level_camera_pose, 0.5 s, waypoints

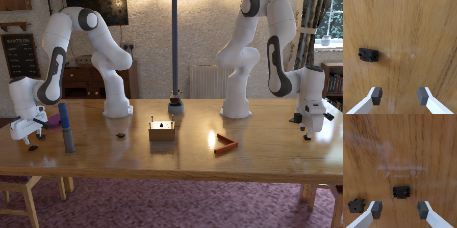R -664 529 1211, 4 100 0, -24 1 -97, 58. L 575 516 1158, 0 100 0, -4 0 -100, 58. Camera 585, -1 34 94, 100 4 0
R334632553504600500476501403058 L644629540500600500496500400058

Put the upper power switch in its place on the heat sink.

R331635553514599497481500402058 L653633554500600500480500402058
